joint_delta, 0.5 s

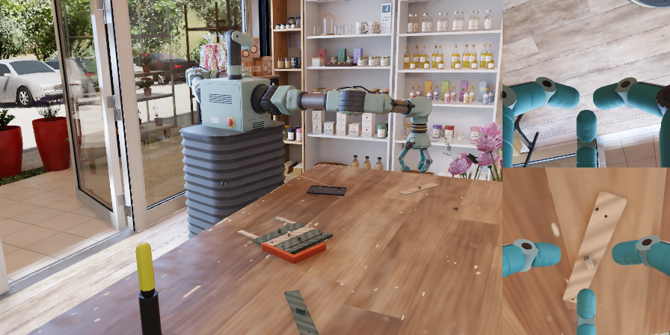R joints 42 94 -53 70 -112 96 61, 293 -720 92, 0 0 -100, 40 91 0, 49, tips 0 -32 136, 28 16 137, -28 16 137. L joints 112 64 -106 129 -113 105 -121, 369 294 174, 0 0 -100, -88 -47 0, 15, tips 0 15 132, 13 -8 133, -14 -8 133. Torso joints 294. Base. Camera -1422 -1565 592, 68 69 -25, 71 -70 -3

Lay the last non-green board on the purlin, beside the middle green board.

R494403521429446483812454t500520490i477487486m523487486 L500501500501500500500500 B500500500
